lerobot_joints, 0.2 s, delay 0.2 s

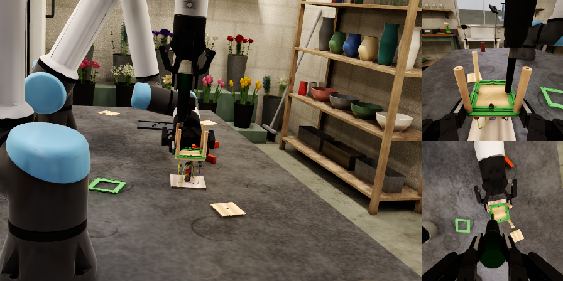R joints 38 1 103 103 90 148, 361 -14 260, 0 0 -100, 94 -35 0, 34. L joints 7 28 138 156 15 80, 392 6 81, -17 -95 -25, -98 17 0, 74. Camera 67 -1169 439, 30 92 -26, 95 -28 10
{"right_j1.pos": 38.1, "right_j2.pos": 0.5, "right_j3.pos": 102.6, "right_j4.pos": 103.4, "right_j5.pos": 90.1, "right_j6.pos": 148.3, "right_grip.pos": 40, "left_j1.pos": 7.3, "left_j2.pos": 27.9, "left_j3.pos": 138.1, "left_j4.pos": 156.1, "left_j5.pos": 14.5, "left_j6.pos": 79.7, "left_grip.pos": 86}

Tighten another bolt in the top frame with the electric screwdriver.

{"right_j1.pos": 35.2, "right_j2.pos": 2.8, "right_j3.pos": 98.9, "right_j4.pos": 101.8, "right_j5.pos": 90.1, "right_j6.pos": 142.0, "right_grip.pos": 29, "left_j1.pos": 7.3, "left_j2.pos": 27.9, "left_j3.pos": 138.1, "left_j4.pos": 156.3, "left_j5.pos": 14.5, "left_j6.pos": 79.7, "left_grip.pos": 75}
